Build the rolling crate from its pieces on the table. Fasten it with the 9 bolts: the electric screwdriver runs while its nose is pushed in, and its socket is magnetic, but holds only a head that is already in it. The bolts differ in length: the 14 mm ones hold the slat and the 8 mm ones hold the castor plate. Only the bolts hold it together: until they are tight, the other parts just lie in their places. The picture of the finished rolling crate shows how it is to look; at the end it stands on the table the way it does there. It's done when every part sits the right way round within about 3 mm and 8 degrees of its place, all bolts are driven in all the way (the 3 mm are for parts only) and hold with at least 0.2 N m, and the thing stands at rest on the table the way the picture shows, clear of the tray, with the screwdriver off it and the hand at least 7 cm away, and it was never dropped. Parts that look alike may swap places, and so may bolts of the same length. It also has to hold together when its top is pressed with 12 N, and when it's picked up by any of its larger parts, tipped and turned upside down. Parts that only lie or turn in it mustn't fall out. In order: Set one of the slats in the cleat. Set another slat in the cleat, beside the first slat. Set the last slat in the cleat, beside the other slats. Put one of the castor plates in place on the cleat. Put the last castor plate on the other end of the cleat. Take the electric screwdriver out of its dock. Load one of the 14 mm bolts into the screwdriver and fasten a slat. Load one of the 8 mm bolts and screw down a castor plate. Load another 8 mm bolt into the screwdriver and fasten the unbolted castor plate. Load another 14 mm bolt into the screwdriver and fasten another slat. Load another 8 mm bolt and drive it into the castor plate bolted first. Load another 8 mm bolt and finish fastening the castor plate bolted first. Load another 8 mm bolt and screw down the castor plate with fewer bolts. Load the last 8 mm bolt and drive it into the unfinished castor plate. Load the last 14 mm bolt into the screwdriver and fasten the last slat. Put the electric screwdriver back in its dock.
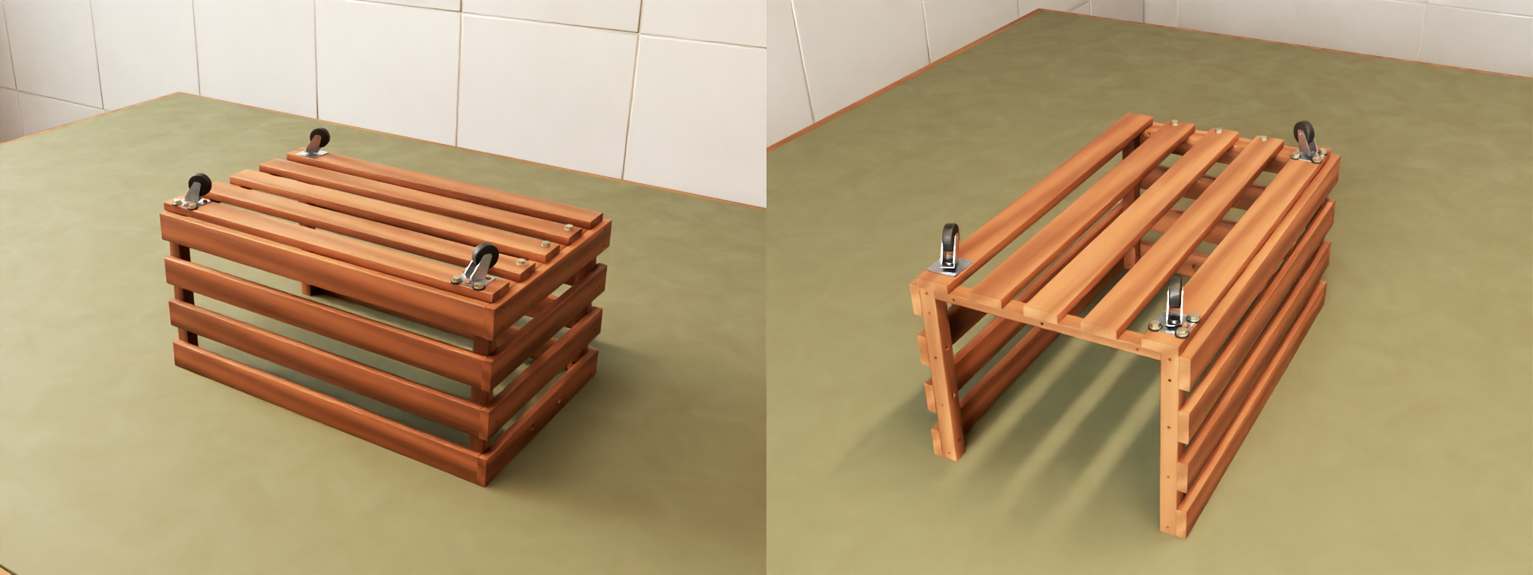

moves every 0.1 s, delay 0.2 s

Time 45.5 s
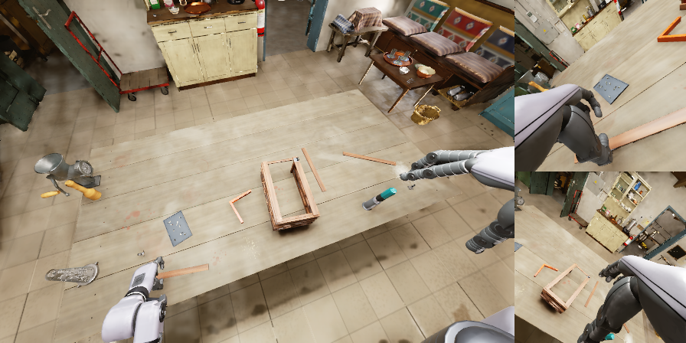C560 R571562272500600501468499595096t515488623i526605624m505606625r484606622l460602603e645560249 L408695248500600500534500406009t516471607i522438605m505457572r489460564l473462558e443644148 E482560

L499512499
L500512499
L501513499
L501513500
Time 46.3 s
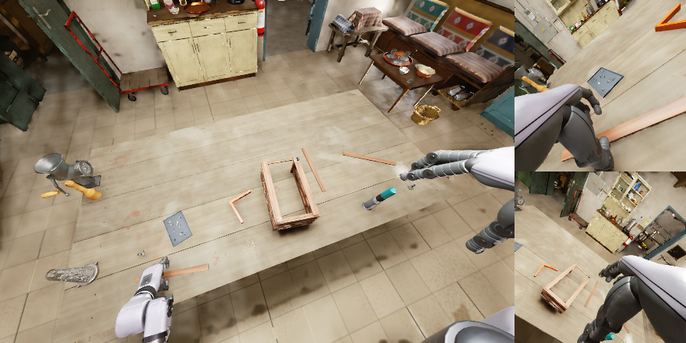C560 R571562272500600501468499595096t515488623i526605624m505606625r484606622l460602603e645560249 L408707247500600500534500406024t516481609i523427609m505457575r489460566l473462559e448646151 E482560

L501514500
L501514500
L500513500
L500511501
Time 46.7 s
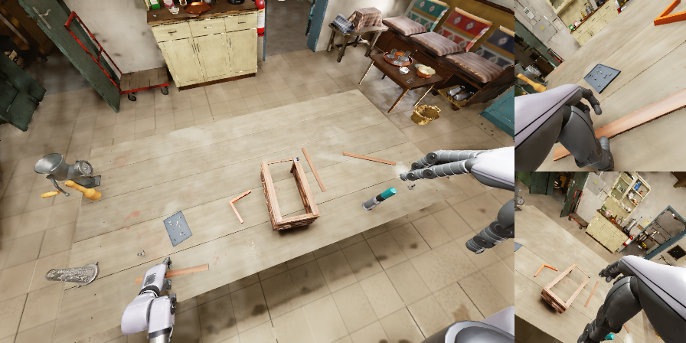C560 R571562272500600501468499595096t515488623i526605624m505606625r484606622l460602603e645560249 L408713247500600500534500406024t516481609i523427609m505457575r489460566l473462559e449647152 E482560

L500508501
L500505500
hold
hold
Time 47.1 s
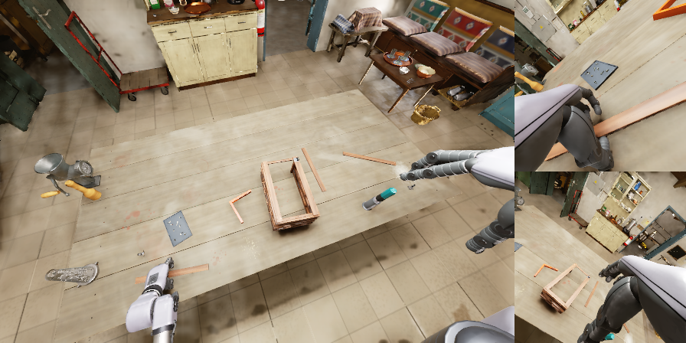C560 R571562272500600501468499595096t515488623i526605624m505606625r484606622l460602603e645560249 L408717248500600500534500406024t516481609i523427609m505457575r489460566l473462559e450648154 E482560

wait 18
L499502500
L499505501
L500506501
L500506500
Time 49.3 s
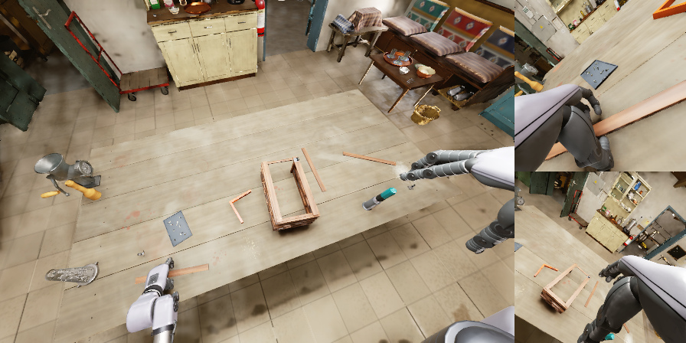C560 R571562272500600501468499595096t515488623i526605624m505606625r484606622l460602603e645560249 L408717248500600500534500406024t516481609i523427609m505457575r489460566l473462559e450648154 E482560

L500505500
L500505500
L501505500
L500500500
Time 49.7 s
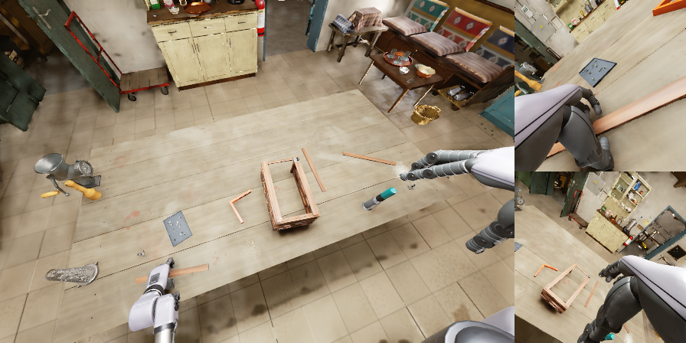C560 R571562272500600501468499595096t515488623i526605624m505606625r484606622l460602603e645560249 L408720248500600500534500406024t516481609i523427609m505457575r489460566l473462559e451649156 E482560

Li500499501
hold
hold
hold
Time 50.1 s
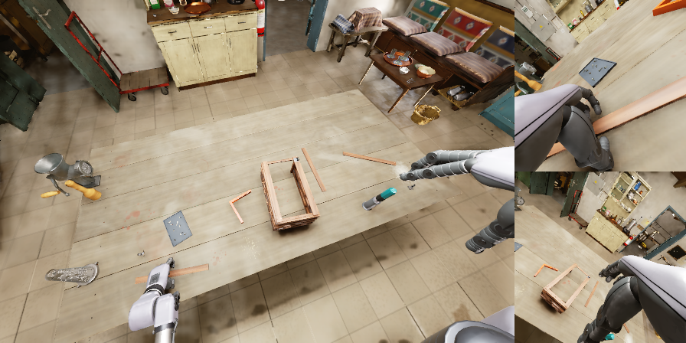C560 R571562272500600501468499595096t515488623i526605624m505606625r484606622l460602603e645560249 L408720248500600500534500406024t516481608i523427609m505457575r489460566l473462559e451649156 E482560

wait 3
L500499500
L500498500
Lt500495500i500503500
L500499500t500494500i500505500
Li500505500
Li500505500
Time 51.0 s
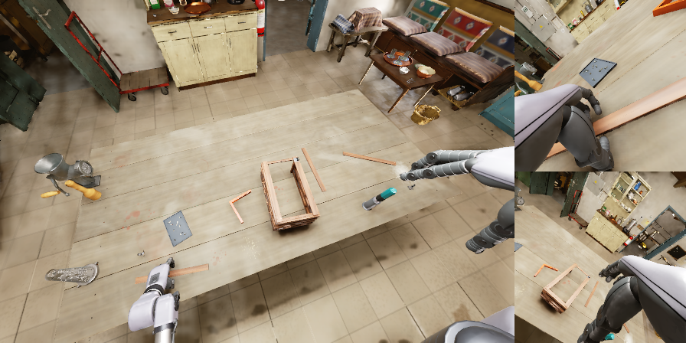C560 R571562272500600501468499595096t515488623i526605624m505606625r484606622l460602603e645560249 L408719248500600500534500406023t516480609i523427610m505457575r489460566l473462559e450648155 E482560

Li500505500
Li500505500
Lt500498500i500505500
Lt500497500i500505500
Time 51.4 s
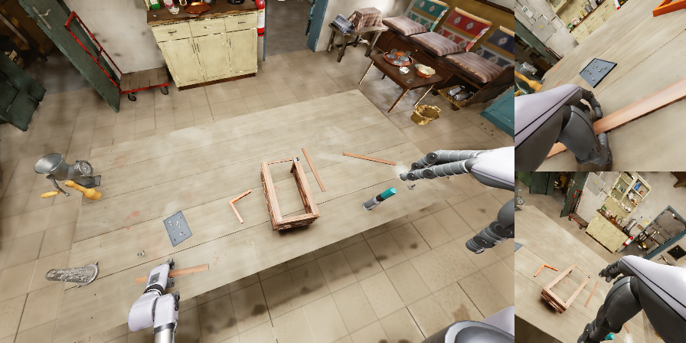C560 R571562272500600501468499595096t515488623i526605624m505606625r484606622l460602603e645560249 L408719248500600500534500406015t516475609i523434610m505457575r489460566l473462559e451648155 E482560

Lt500496500i500505500
Lt500496500i500503500
Lt500499499i500503499m500500499r500500499
Lt500497498i500504497m500500498r500500498l500500499
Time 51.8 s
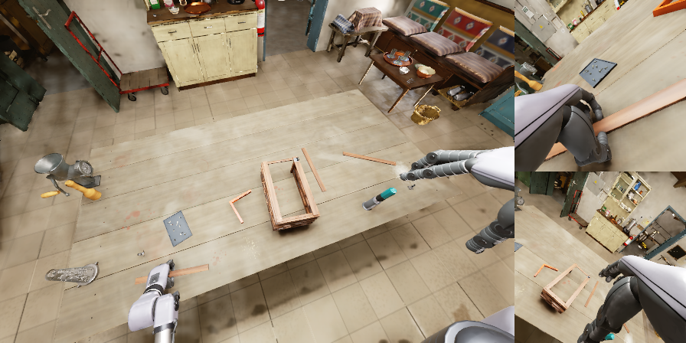C560 R571562272500600501468499595096t515488623i526605624m505606625r484606622l460602603e645560249 L408719248500600500534500406010t516473609i522439610m505457575r489460566l473462559e451648155 E482560

Lt500495498i499506497m500500497r500500497l500500498
Lm500500497r500500497
Lm500500497l500500498
Lr500500498l500499498
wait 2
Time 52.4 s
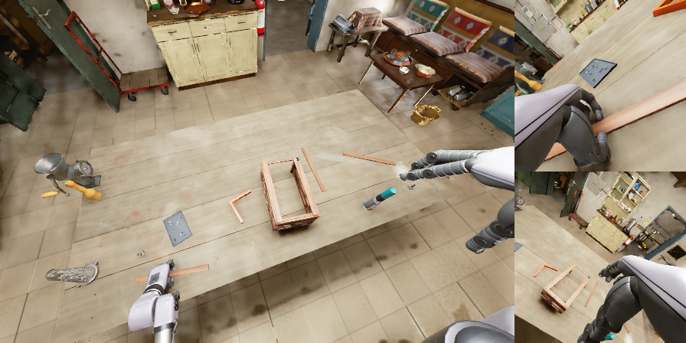C560 R571562272500600501468499595096t515488623i526605624m505606625r484606622l460602603e645560249 L408719248500600500534500406009t515472608i522440610m505456570r489460563l473462557e450648155 E482560

L500500499
L501498499
L501496500t501495498
L501495501t501494498i499506497m500500499r500499499
L500492501t501493498m500500498l500500499
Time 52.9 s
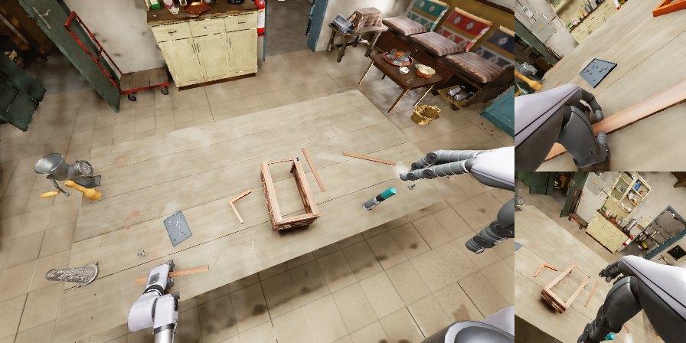C560 R571562272500600501468499595096t515488623i526605624m505606625r484606622l460602603e645560249 L408719248500600500534500406009t515473609i522440610m505456570r489460562l473461556e451648155 E482560

L500490499t501492497i499508496r500499498
L500488499t501491497m500500498l500500498
L500488500t502490496i499509495
L499489501i499510495m500499498r500500499
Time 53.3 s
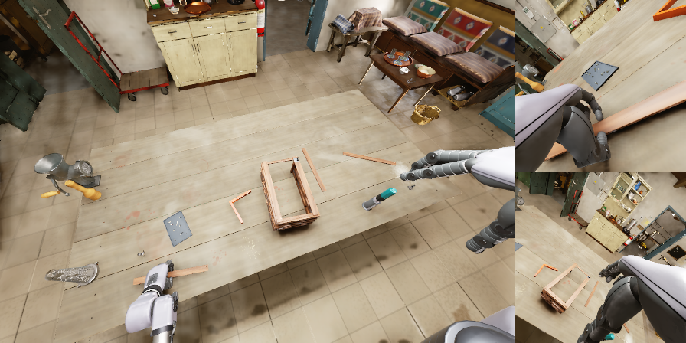C560 R571562272500600501468499595096t515488623i526605624m505606625r484606622l460602603e645560249 L409715248500600500534500406009t515472609i522440610m505456568r488459560l473461555e450648154 E482560

L500492501500500499500t502489496r500500498l500499499
L500495500t502488495i499511494m500499498r500499498l500499499
Lt502487495i499512494m500500498l500499499
Li499512493r500499499l500499499
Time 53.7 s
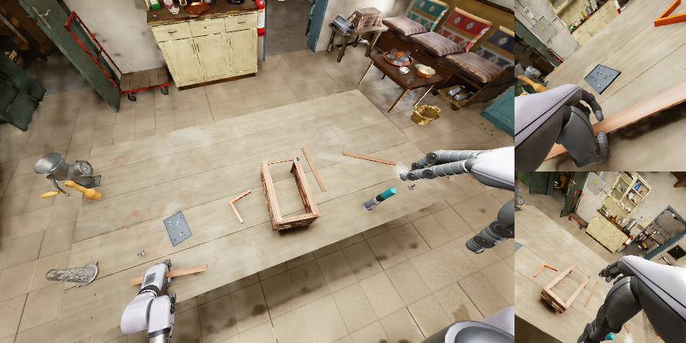C560 R571562272500600501468499595096t515488623i526605624m505606625r484606622l460602603e645560249 L409711248500600500534500406010t515472609i522440610m505455566r488458558l473461553e449647153 E482560

Lt502486494i499513493m500500498r500500499l500499498
hold
Lr500500499
hold
Lt503486494
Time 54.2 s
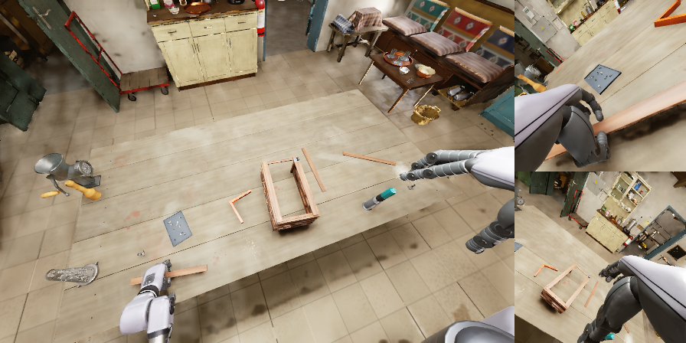C560 R571562272500600501468499595096t515488623i526605624m505606625r484606622l460602603e645560249 L408711248500600500534500406010t515472609i522440610m505455563r488458557l472460551e449647152 E482560

hold
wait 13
L500499500
L501495502500502500500
L501489504500506500500
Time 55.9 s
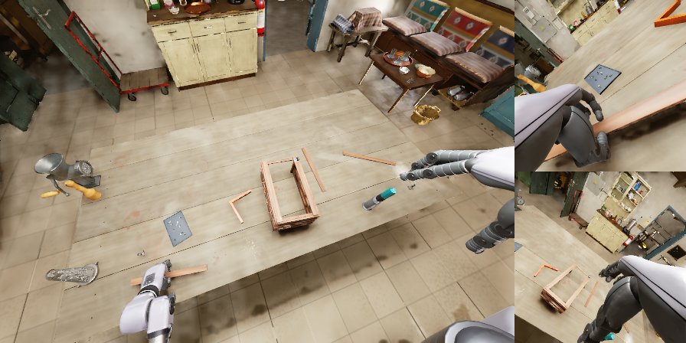C560 R571562272500600501468499595096t515488623i526605624m505606625r484606622l460602603e645560249 L408711248500600500534500406010t515472609i522440610m505455563r488457556l472460551e449647152 E482560

L502478508499512500500
L503467512499518499500
L503458515499523499500
L503454515498526499500
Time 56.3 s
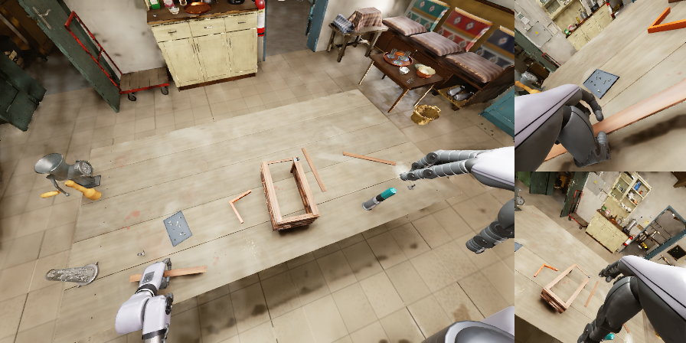C560 R571562272500600501468500595096t515488623i526605624m505606625r484606622l460602603e645560249 L409706249500600499526499403010t515472609i522440610m505455563r488457556l472460551e445646152 E482560

L504451516498529498500
L505450518498530498500
L504454518498528498500
L505459517498525498500
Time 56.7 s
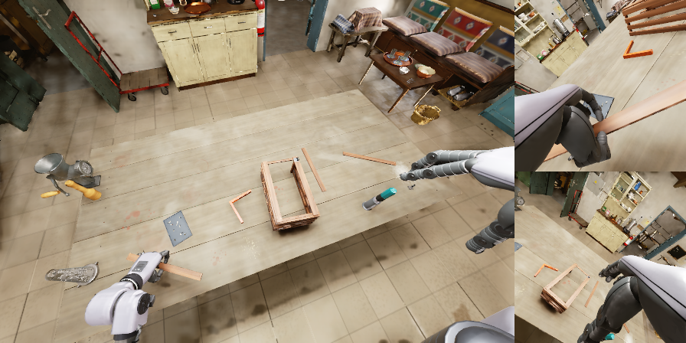C560 R571562272500600501468500595096t515488623i526605624m505606625r484606622l460602603e645560249 L411687256501600497488497401010t515472609i522440610m505455563r488457556l472460551e427642155 E482560

L503468513499519498500
L501478509499513499500
L500488505499508499500
hold
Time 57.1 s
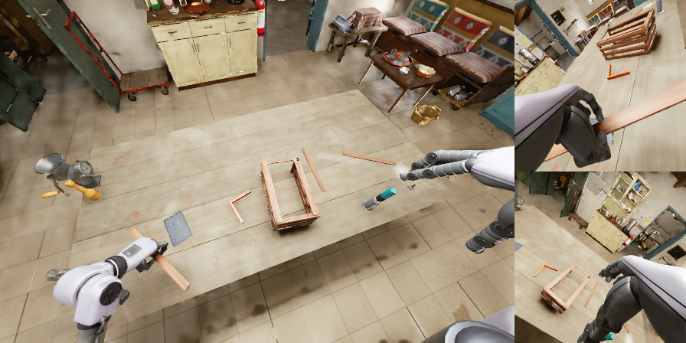C560 R571562272500600501468499595096t515488623i526605624m505606625r484606622l460602603e645560249 L413670263500600495454495411010t515472609i522440610m505455563r488457556l472460551e411638167 E482560

hold
hold
hold
hold
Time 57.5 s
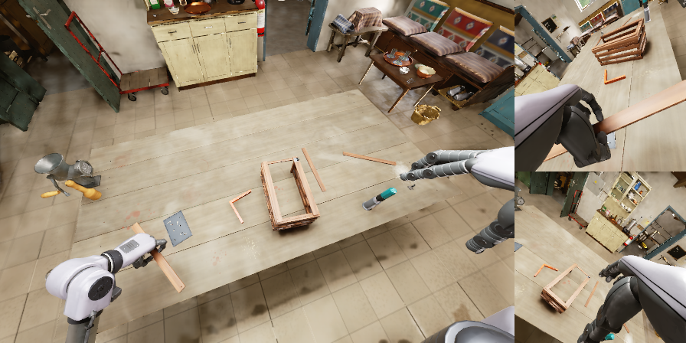C560 R571562272500600501468499595096t515488623i526605624m505606625r484606622l460602603e645560249 L413667264501600494448495415010t515472609i522440610m505455563r488457556l472460551e409637170 E482560

E501501
E516508
E541520
E565532
E571535
E554527
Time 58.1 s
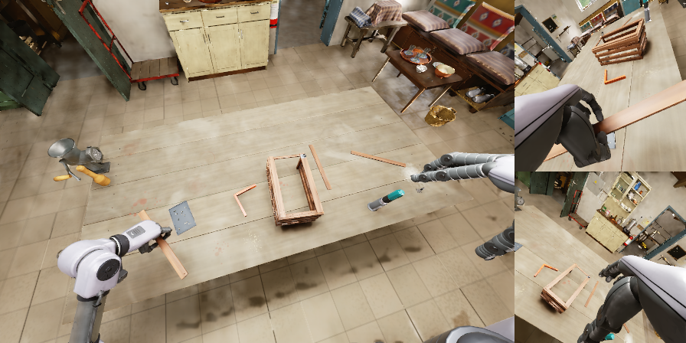C562 R574560268500600501474499597096t515488623i526605624m505606625r484606622l460602603e647558240 L415665269500600494443495418010t515472609i522440610m505455563r488457556l472460551e406635175 E487562

hold
Lt503486494
hold
hold
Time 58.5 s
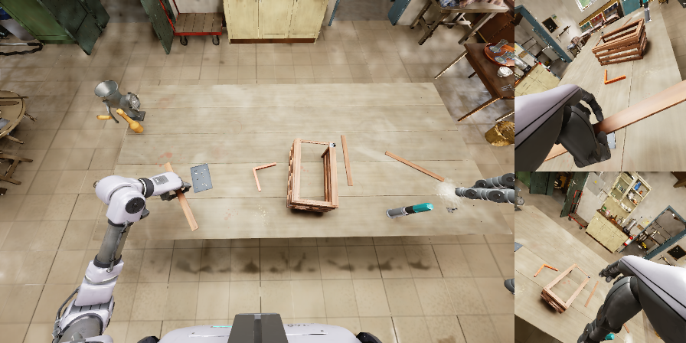C569 R579561249500600501500499600096t515488623i526605624m505606625r484606622l460602603e643559204 L427666291499600494424495436010t515472609i522440610m505455563r488457556l472460551e393636203 E500569

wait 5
B501495498
B504487495
B507477492
B509468488
